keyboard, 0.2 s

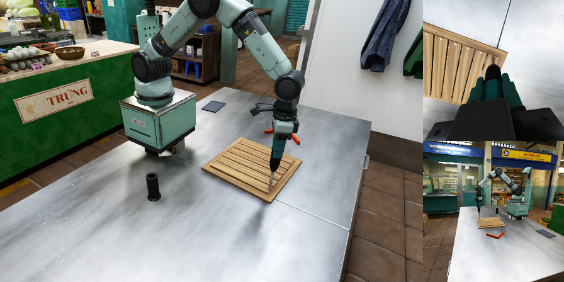R 224 456 675, 0 100 0, -12 0 -99, 32. Camera 649, 1 53 85, 100 -2 0

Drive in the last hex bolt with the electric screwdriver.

> f7 x10
